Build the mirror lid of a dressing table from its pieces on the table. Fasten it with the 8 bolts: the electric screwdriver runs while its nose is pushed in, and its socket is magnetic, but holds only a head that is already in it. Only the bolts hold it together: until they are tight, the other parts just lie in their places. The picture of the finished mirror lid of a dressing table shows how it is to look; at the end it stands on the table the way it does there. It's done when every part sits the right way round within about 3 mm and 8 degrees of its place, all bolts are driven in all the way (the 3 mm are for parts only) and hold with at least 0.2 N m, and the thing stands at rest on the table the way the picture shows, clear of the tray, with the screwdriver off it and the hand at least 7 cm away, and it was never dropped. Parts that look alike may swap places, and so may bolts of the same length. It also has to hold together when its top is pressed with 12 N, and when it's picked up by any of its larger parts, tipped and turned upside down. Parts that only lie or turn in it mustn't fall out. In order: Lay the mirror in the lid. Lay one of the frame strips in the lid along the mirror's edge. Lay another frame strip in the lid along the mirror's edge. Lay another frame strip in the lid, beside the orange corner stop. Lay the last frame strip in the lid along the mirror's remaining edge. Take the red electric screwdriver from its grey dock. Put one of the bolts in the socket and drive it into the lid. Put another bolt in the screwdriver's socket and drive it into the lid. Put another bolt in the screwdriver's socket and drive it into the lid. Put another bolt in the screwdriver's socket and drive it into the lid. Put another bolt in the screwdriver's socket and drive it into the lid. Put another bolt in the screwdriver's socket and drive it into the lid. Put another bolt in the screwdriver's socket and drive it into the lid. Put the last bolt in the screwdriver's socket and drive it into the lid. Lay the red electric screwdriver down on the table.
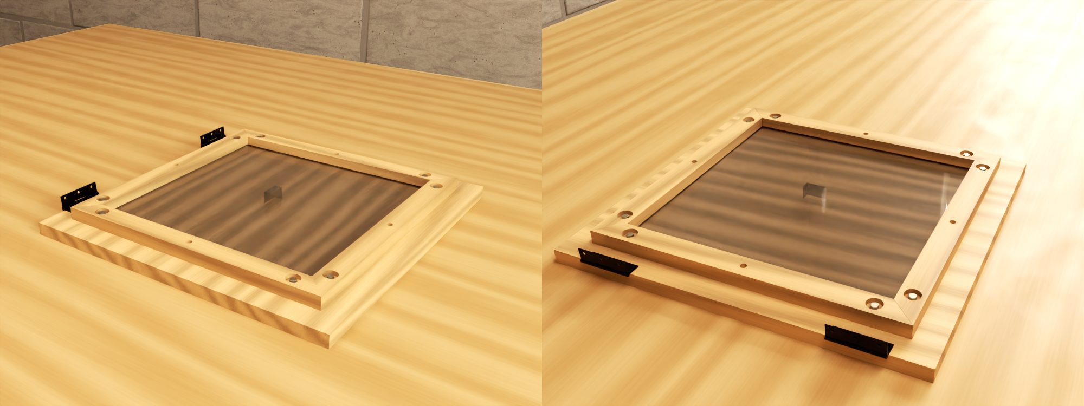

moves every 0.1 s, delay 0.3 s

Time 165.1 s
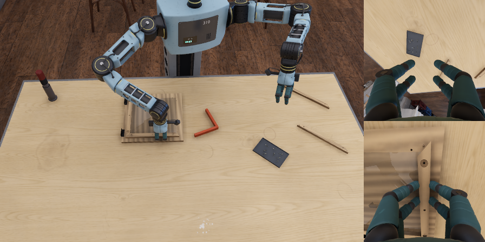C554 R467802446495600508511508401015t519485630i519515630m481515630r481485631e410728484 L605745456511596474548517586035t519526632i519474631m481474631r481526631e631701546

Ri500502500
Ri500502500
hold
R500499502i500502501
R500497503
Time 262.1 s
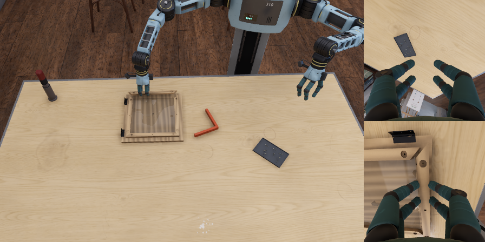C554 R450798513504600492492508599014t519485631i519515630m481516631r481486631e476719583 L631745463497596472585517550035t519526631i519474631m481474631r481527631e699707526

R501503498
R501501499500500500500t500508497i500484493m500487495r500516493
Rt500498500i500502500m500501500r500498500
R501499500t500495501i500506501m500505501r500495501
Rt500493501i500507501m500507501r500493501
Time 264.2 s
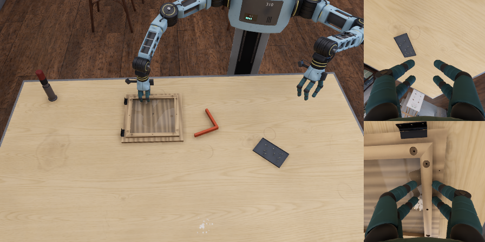C554 R451801508504600493492508599027t519479631i519522631m481523631r481479631e480722576 L631745463497596472585517550035t519526631i519474631m481474631r481527631e699707526

R501499503m500499500
hold
hold
hold
hold
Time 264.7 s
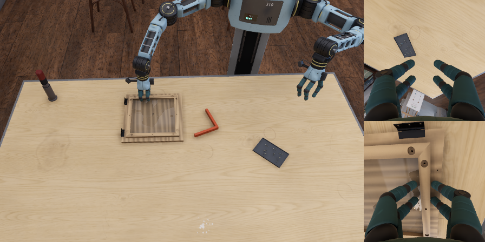C554 R451801509504600492492508599026t519479631i519521631m481521631r481479631e479721577 L631745463497596472585517550035t519526631i519474631m481474631r481527631e699707526

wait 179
R501497501
R501489501
R501479501
R502466500499499501500
R502459499497497502500t500498500i500502500m500502500r500498500
R504463495494493505500
R507474491491489507500t500497500i500504500m500504500r500496500
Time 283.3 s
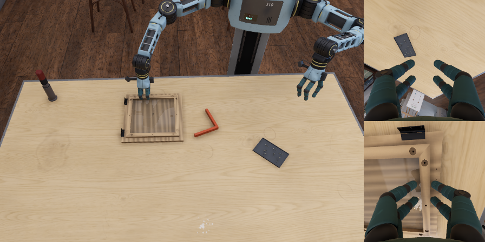C554 R451797509504600492492508599026t519479631i519521631m481521631r481479631e478720578 L631745463497596472585517550035t519526631i519474631m481474631r481527631e699707526

R509484487489486509500r500497500
R510490486487485510500t500497500i500504500m500504500r500497500
R511492486487484510500r500498500
R511492486487484510500
R511493486487484510500
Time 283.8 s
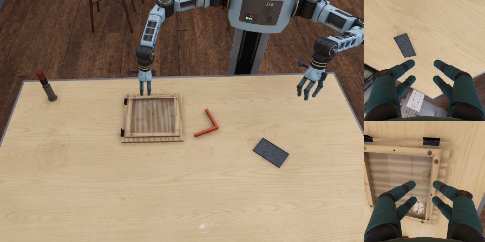C554 R453785506496598481477518596033t519475631i519524631m481524631r481475631e475715586 L631745463497596472585517550035t519526631i519474631m481474631r481527631e699707526

R510493486486485510500t500497500i500503500m500503500r500496500
R510494486486485510500
R509494486487485510500
R509494486487485510500
R509493486487484511500t500497500i500503500m500503500r500497500
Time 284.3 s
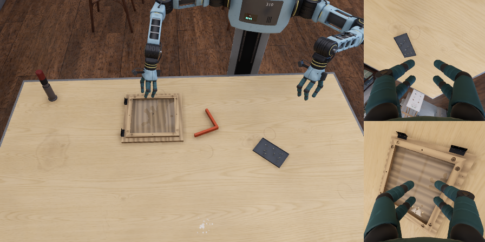C554 R456783499488591460452530582039t519472631i519528631m481528631r481472631e473715593 L631745463497596472585517550035t519526631i519474631m481474631r481527631e699707526

R509492486486484511500
R510492486487484510500t500496500i500504500m500505500r500496500
R509492487487485510500
R509493486487485510500
R509493486486485510500m500501500
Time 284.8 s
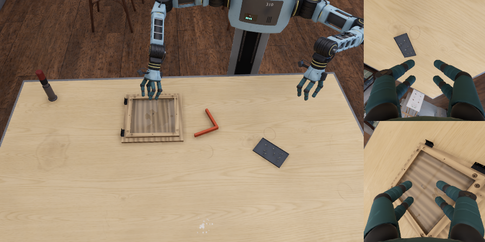C554 R459782492486579440429535562046t519468631i519531631m481531631r481469631e473716597 L631745463497596472585517550035t519526631i519474631m481474631r481527631e699707526

R510493485486485510500i500501500
R509493486487484510500
R509494486487484510500e501499492
R508494486487485511500e501494488
R508493486486485511500e502485481
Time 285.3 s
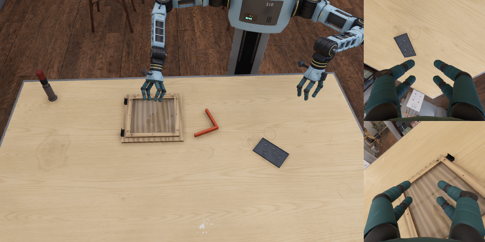C554 R462779485491563423413533536051t519466631i519533631m481534631r481467631e473717598 L631745463497596472585517550035t519526631i519474631m481474631r481527631e699707526

R508492486486485511500
R508491487487484510500
R508492487487485510500
R508493486487485510500
R508493486487485510500e506511480
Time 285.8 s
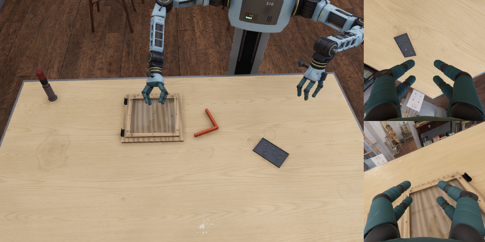C554 R464777478502545411403522509051t519466631i519534631m481534631r481466631e473714592 L631745463497596472585517550035t519526631i519474631m481474631r481527631e699707526

R508494485487485511500 Le498503499
R508494486488485510500e508512477
R507494486488486510500
R506492488490489508500
R505495493493492506500
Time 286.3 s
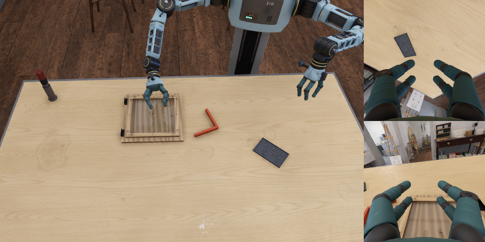C554 R467774470518529406402505483051t519466631i519534631m481534631r481466631e475716585 L631745463497596472585517550035t519526631i519474631m481474631r481527631e699706526

R504497497496496503500
hold
hold
hold
hold
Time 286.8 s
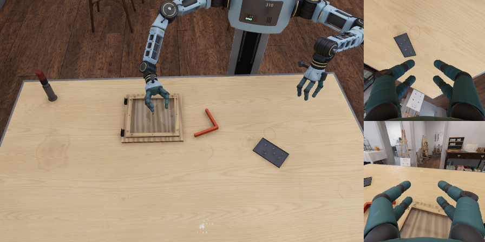C554 R468772465529520406405493469051t519466631i519534631m481534631r481466631e479719577 L631745463497596472585517550035t519526631i519474631m481474631r481527631e699707526

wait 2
B501498499
B503491495
B506482490
R497501501 B509473484
B512464480
B515456475
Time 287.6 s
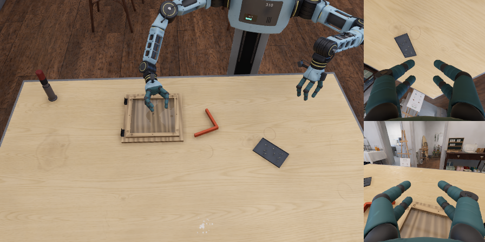C554 R467771466528520406405493470051t519466631i519534631m481534631r481466631e477719577 L630745463496596472585518550035t519526631i519474631m481474631r481527631e697707526

B517449472
B519444468
B520439466
B521436463
B522433462
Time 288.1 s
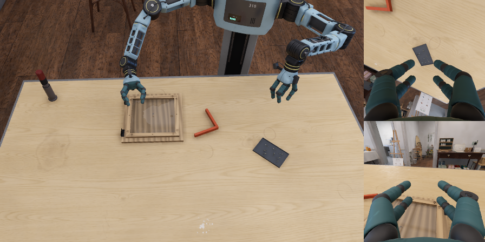C554 R435772475521520404403493478051t519466631i519534631m481534631r481466631e454719585 L597745459494596472589518543035t519526631i519474631m481474631r481527631e669707516

B522432462
B522433462
B521435463
B520438465
B519442467
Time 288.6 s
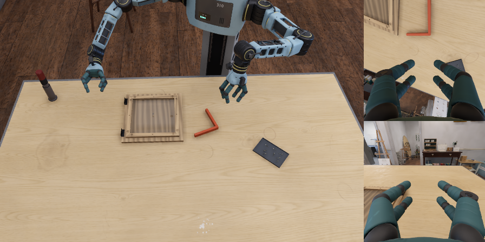C554 R382772496508520402401493491051t519466631i519534631m481534631r481466631e416719603 L540745459491596473594517531035t519526631i519474631m481474631r481527631e620707506

B517447470
B515454474
B513461478
B511469482
B508478488
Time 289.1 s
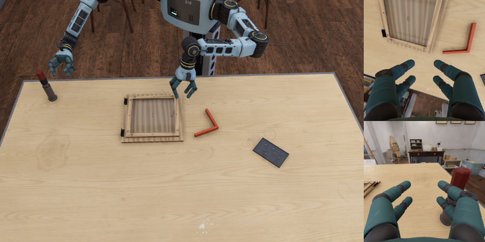C554 R335772522495520402400493503051t519466631i519534631m481534631r481466631e383719624 L488745466488596475597517519035t519526631i519474631m481474631r481527631e573707502

B504488493
hold
hold
hold
hold
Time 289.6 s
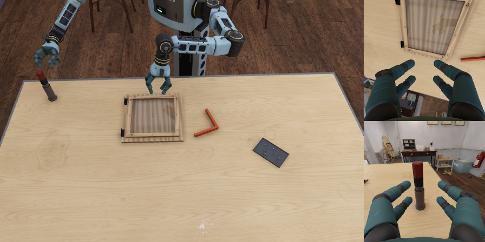C554 R315772536490520403401493509051t519466631i519534631m481534631r481466631e369719635 L464745471487596475598517513035t519526631i519474631m481474631r481527631e552707503

hold
hold
hold
hold
hold
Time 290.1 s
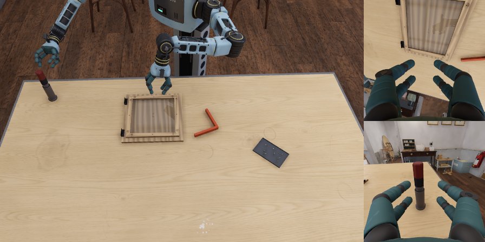C554 R316772536490520403401493509051t519466631i519534631m481534631r481466631e369719635 L465745471486596476598517513035t519526631i519474631m481474631r481527631e551707502

hold
hold
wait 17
R502499497
R504501488
R506502478
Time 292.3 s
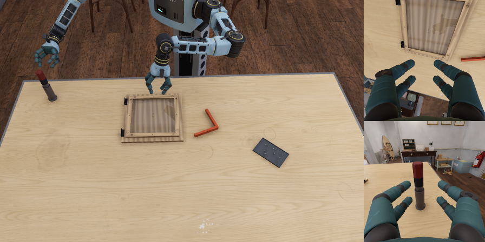C554 R316772537490520403401493509051t519466631i519534631m481534631r481466631e369719635 L465745471486596476598517513035t519526631i519474631m481474631r481527631e551707502

R507503471499501500500
R508503468
R508503469
R506503471
R504503475
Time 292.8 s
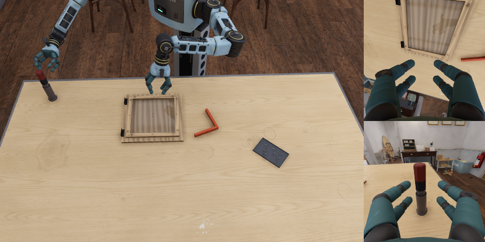C554 R317773529490520403401493509051t519466631i519534631m481534631r481466631e369721630 L465745471486596475598517513035t519526631i519474631m481474631r481527631e551707502

R501502478
R500502481
R499501484
R500500490
hold
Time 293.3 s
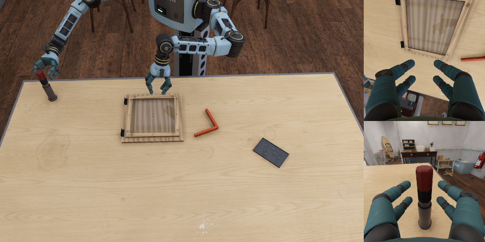C554 R319775517489519402401494510051t519466631i519534631m481534631r481466631e372725618 L465745471486596475598517513035t519526631i519474631m481474631r481527631e551707502

hold
hold
hold
hold
hold
hold
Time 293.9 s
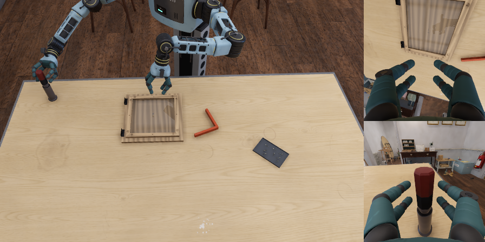C554 R318775513489519403401493510051t519466631i519534631m481534631r481466631e375728612 L465745471486596476598517513035t519526631i519474631m481474631r481527631e552707502

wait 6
Rt500505500i500495500m500495500r500505500
hold
Rt500505500i500495500m500495500r500505500
Rt500505500i500495500m500495500r500505500
Rt500505500i500495500m500495500r500505500
Rt500506500i500495500m500495500r500505500
Rt500506500i500495500m500495500r500505500
Rt500506500i500495500m500495500r500505500
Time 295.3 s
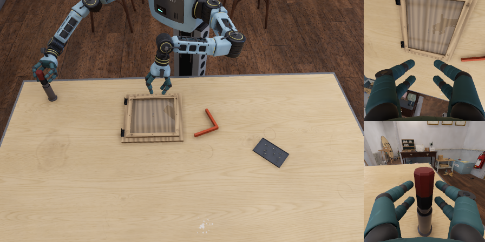C554 R318775513489519403401493510040t519472631i519528631m481528631r481472631e375728612 L465745471486596476598517513035t519526631i519474631m481474631r481527631e552707502

Rt500501500i500500501m500495500r500505500
Rt500502499i500498499m500498499r500502499
Rt500512495i500482494m500483494r500516494
Rt500523490i500468485m500469485r500531485
Rt500528487i500460478m500460478r500539478
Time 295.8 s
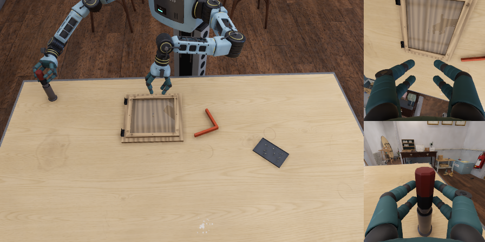C554 R318775513489519403401493510030t519478632i519524632m481523631r481478632e375728612 L465745471486596476598517513035t519526631i519474631m481474631r481527631e552707502

hold
Rr500537479
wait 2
Ri500461478
hold
Rt500526488
hold
Lt500501500i500499500m500499500
Lt500508502i500492502m500492502r500507502
Lt500522503i500479503m500478503r500521503
Lt500530501i500468501m500468501r500532501
Lt500528498i500468498m500468498r500532498
Lt500520497r500522497
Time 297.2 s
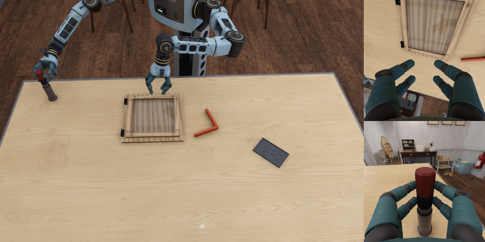C554 R318775513489519403401493510025t519480630i519522631m481522631r481480630e375728612 L465745471486596476598517513040t519528632i519472632m481472632r481528631e552707502

hold
hold
hold
hold
hold
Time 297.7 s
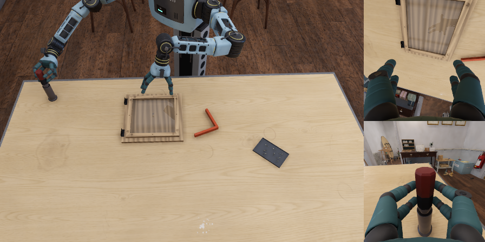C554 R318775513489519403401493510025t519480630i519522631m481522631r481480630e375728612 L465745471486596476598517513112t519565631i519436632m481435632r481564632e552707502

hold
hold
hold
hold
hold
hold
hold
hold
hold
hold
hold
hold
hold
hold
hold
hold
hold
hold
hold
hold
Rm500461478
hold
hold
Rt500525489
hold
hold
hold
hold
hold
hold
hold
hold
hold
Ri500461477
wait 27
Rr500537478
Rm500461477
hold
hold
hold
hold
hold
hold
hold
hold
hold
hold
Lt500498500i500502500m500502500r500498500
R501495501 L504503499500503499500t500495500i500505500m500505500r500495500
R501489501 L508509496500507498500t500493500i500507500m500507500r500493500
R502483501 L515518493501512497500t500489500i500511500m500511500r500489500
R502478502 L520524490501516496500t500489500i500511500m500511500r500489500
R502471502 L524529488502519496500t500489499i500510499m500511499r500490499
R503465502 L524530486501521495500t500489497i500510499m500510499r500490499
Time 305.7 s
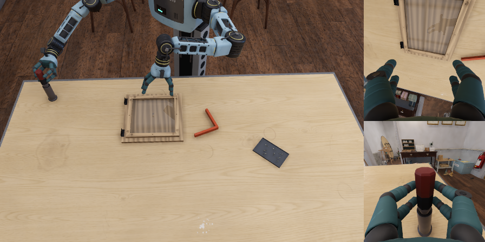C554 R318774513489519403401493510025t519480630i519522630m481522630r481480630e375727613 L465746470486596476598516510106t519561631i519439632m481439631r481561632e552708503

R502461501 L524531485501521495500t500489490i500510493m500511492r500489493
R501459501 L523531486501522495500t500483483i500512487m500513486r500487487
R501457501499500500500 L523531487501521495500t500485484i500516483m500516483r500484483
R502457501 L524531487502521494500t500489488i500514485m500513486r500487485
R502458501 L524531486501521494500t500491494i500510490m500510490r500490490
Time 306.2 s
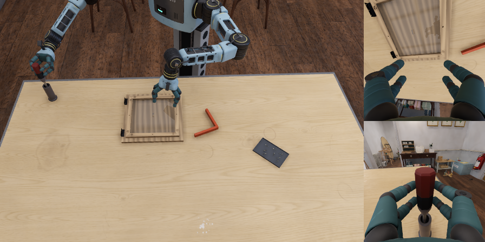C554 R318762513489520403401493510025t519480630i519522630m481522630r481480630e371718619 L475759466487598482598510482071t519542628i519455630m481455630r481545630e558712504

R502460501t499525490 L524531485501522494500t500491497i500509494m500509494r500491494
R501466502 L524531486501522495500t500490499i500508497m500509497r500491497
R501474502 L524531486501521495500t500494499i500509498m500510498r500491498
R501483502t500525489 L523531486501521495500t500495500m500506499
L523531486501521494500t500495500i500506500m500505500r500494500e492506497
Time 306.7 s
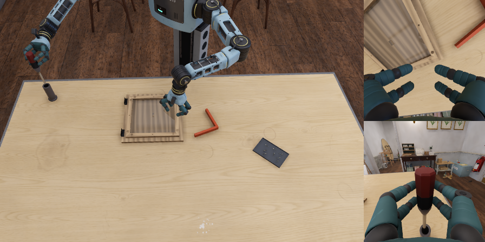C554 R318744513488519402401494511025t519480630i519522630m481522630r481480630e370707623 L486773460490599489587503451032t519522610i519474611m481475611r481526611e560716505

Re501498497 L523531486501522495500t500495500i500505500m500505500r500495500
L523530486501522495500t500496500i500505500m500505500r500495500e489507497
L523529486501521495500t500499499i500501499m500501499r500499499
L522530488500520495500t500498499i500504498m500503498r500496498
L519525489500517495500t500495497i500507496m500506496r500493496
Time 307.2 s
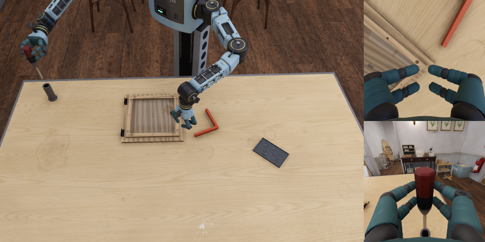C554 R318738513488519402401494511025t518480631i519521630m481521630r481480630e370704625 L497787455495600494566499425012t519513609i519484610m481485609r481515610e558719505

L514519492500513496500t500494496i500510494m500509494r500490494
L509511495500508498500t500501501i500500501m500500501r500500501
Lt500504503m500498504r500503503
Lm500497504
hold
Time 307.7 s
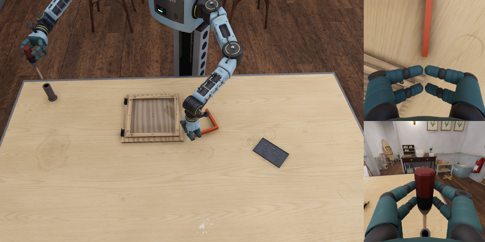C554 R318738513489519402401494510025t518480631i519521630m481521630r481480630e370703624 L508799449501600497542497410000t519507606i519492606m481492606r481507606e553723504

hold
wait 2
B500502500
B498508500
B495517500
B492527501
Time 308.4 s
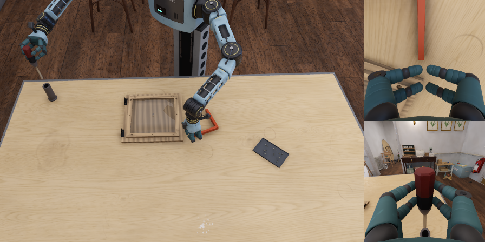C554 R318738513489519402401494510025t518480631i519521630m481521630r481480630e370703624 L509801448501600496539496408005t519511609i519489609m481490609r481510609e553724504

B490537501
B488545501
L502500500500500500500 B486552501
L501500501 B484558501
B483562501
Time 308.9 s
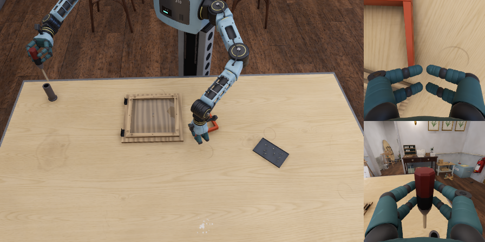C554 R329738509489519402401494510025t518480631i519521630m481521630r481480630e381703620 L519800445501600496540496408005t519511609i519489609m481490609r481510609e564724500

B482565502
B482567502
B482568502
B482567501
B483564501
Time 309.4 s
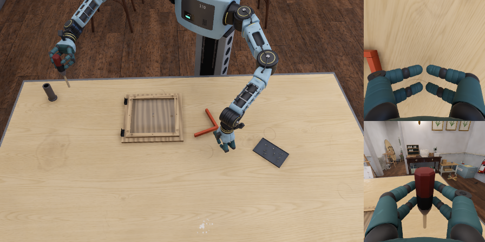C554 R359738497489519402401494510025t518480631i519521630m481521630r481480630e411703609 L550800434502600496540496408005t519511609i519489609m481490609r481510609e594724489

B484559501
B486553502
B487546502
B489539501
B492530500
